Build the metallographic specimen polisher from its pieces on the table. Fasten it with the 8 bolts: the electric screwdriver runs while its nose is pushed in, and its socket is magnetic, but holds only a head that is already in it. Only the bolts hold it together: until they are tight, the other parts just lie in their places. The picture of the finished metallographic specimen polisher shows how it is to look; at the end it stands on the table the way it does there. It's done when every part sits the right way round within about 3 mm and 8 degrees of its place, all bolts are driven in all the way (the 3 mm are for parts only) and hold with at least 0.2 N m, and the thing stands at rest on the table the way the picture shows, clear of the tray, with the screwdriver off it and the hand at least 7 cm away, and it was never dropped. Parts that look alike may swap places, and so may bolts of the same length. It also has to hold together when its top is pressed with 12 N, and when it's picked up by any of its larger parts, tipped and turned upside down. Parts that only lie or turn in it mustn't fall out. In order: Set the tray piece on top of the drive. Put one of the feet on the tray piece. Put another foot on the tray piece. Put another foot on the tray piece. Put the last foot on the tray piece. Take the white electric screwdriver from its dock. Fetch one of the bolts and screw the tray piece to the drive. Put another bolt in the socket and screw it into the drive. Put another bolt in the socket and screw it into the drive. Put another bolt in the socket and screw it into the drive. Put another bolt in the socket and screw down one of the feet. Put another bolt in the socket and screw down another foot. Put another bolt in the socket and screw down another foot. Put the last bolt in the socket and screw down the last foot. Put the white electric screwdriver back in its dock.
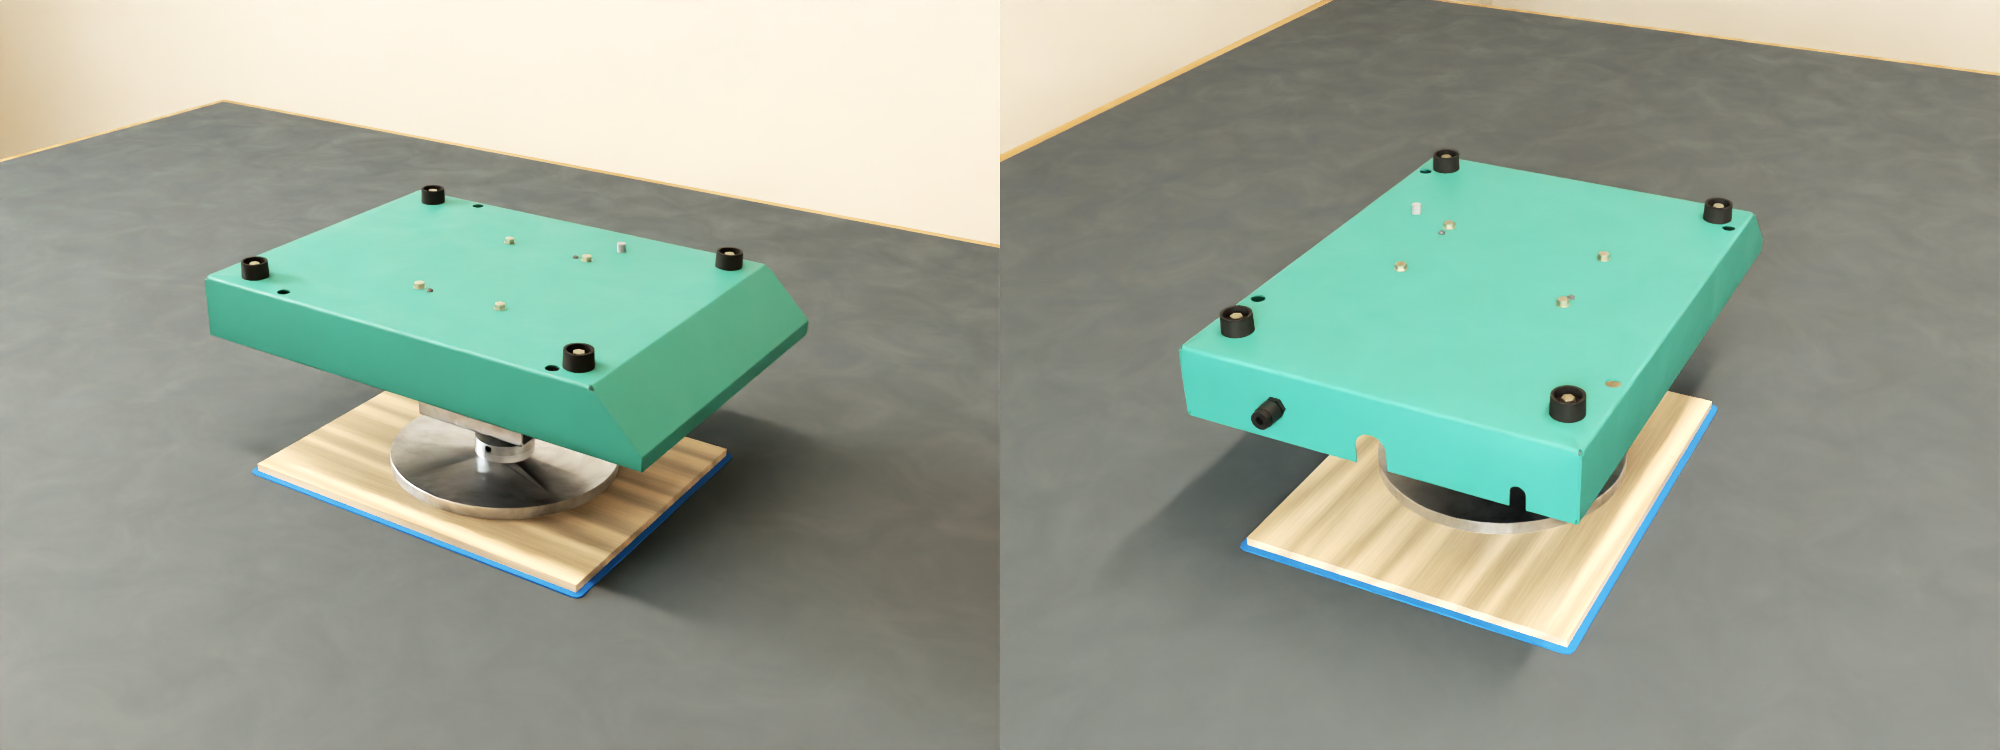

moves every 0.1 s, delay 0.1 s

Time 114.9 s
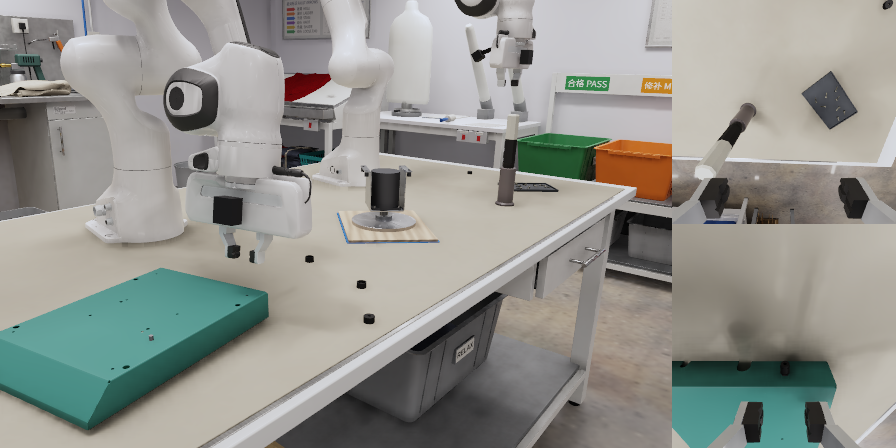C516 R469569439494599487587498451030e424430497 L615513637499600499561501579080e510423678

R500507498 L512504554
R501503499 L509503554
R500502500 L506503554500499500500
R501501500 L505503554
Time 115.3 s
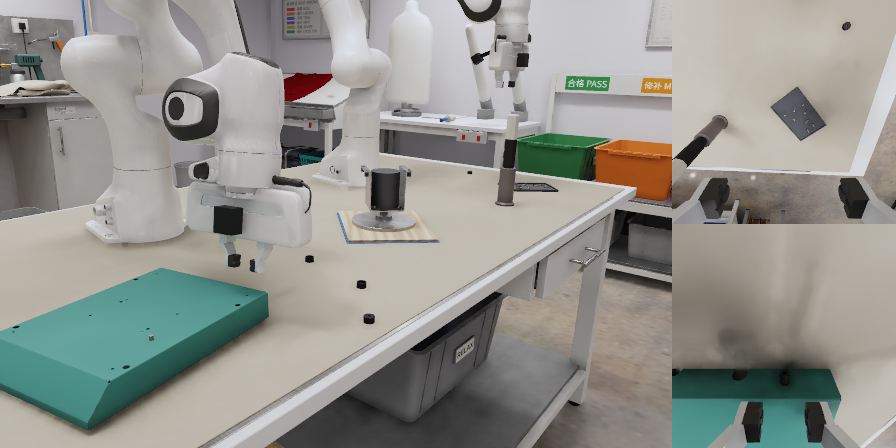C516 R469572438495599487587498451030e425432494 L620515660500600499560501580080e509423679

L506504552501498500500
L506504543
L505503528
L503501515
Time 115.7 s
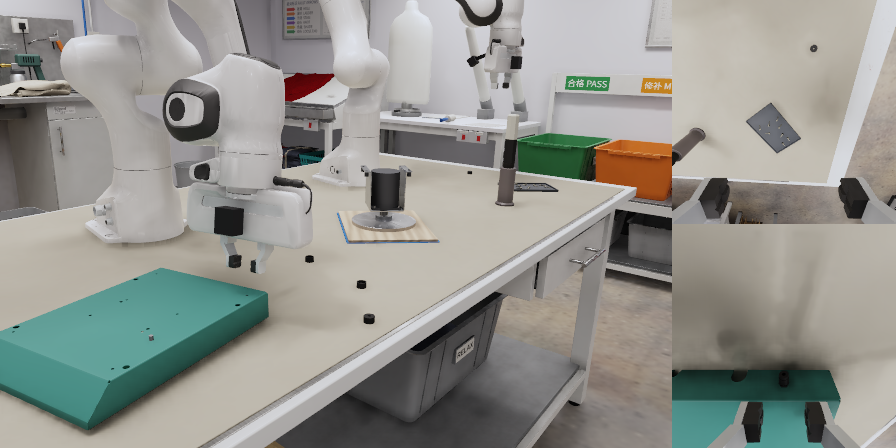C516 R469572438495599487587498451030e426432494 L622516678500600499558501581080e510423680

L502501508
L502500505
L502500502
L501500501
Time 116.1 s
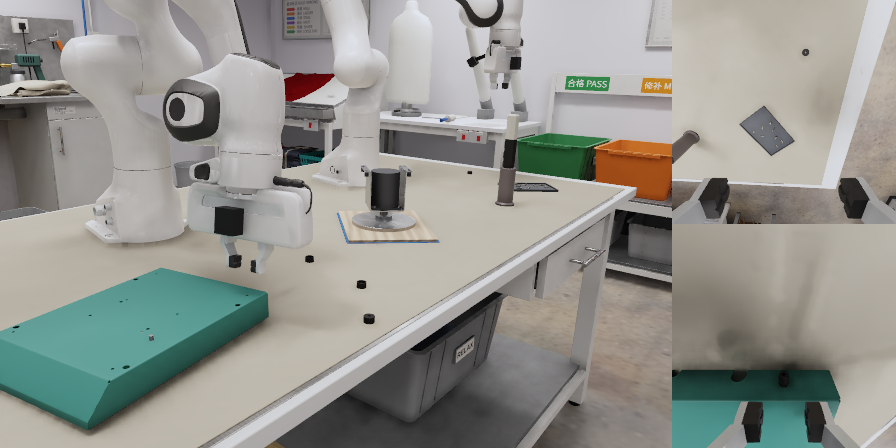C516 R469572438495599487587498451030e426432494 L623517683500600500558500581080e511423680

hold
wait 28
R500502500
R499510498
R499518497
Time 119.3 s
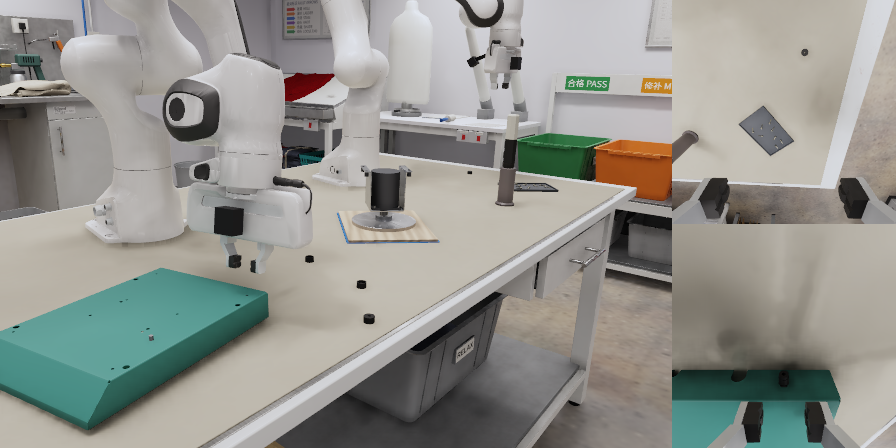C516 R469572438495599487587498451030e426432494 L623517683500600500558500581080e511423680

R499521498500499499500
R500518499e508512485
R499514498
R499510498
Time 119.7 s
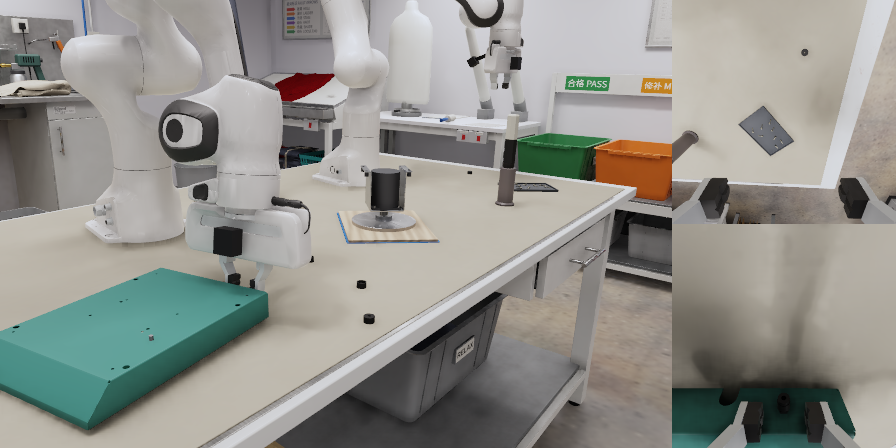C516 R469580438495599487588498452030e430436488 L623517683500600500558500581080e511423680

R499506500
hold
hold
R500499500500500500470
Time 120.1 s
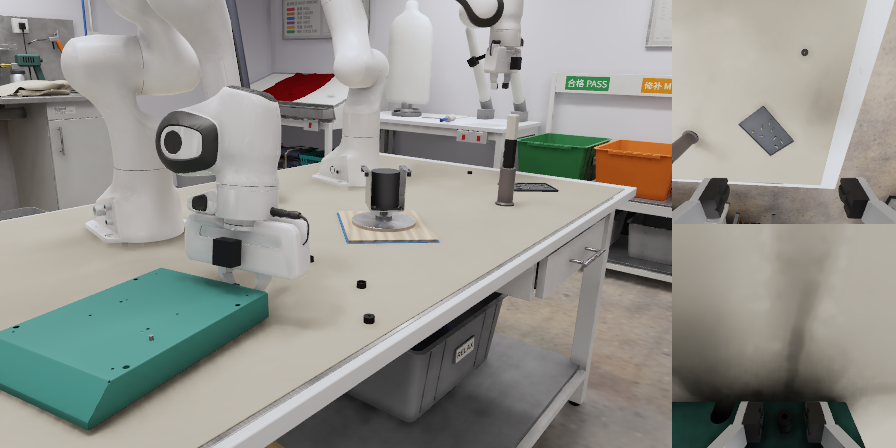C516 R469583437496599487588498452030e431438486 L623517683500600500558500581080e511423680

hold
hold
hold
hold
